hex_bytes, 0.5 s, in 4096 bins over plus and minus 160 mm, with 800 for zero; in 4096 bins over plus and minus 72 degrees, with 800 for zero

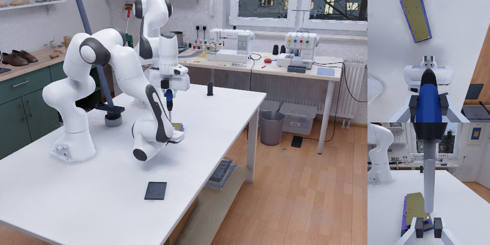R -85 724 1509, 43 0 90, 90 0 -43, 14. L -81 547 1514, -2 100 -2, 91 1 -42, 28. Camera 1587, -1 42 91, 100 2 0

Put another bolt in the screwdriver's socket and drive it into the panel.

800800800800800800D29809802826800800800FFF
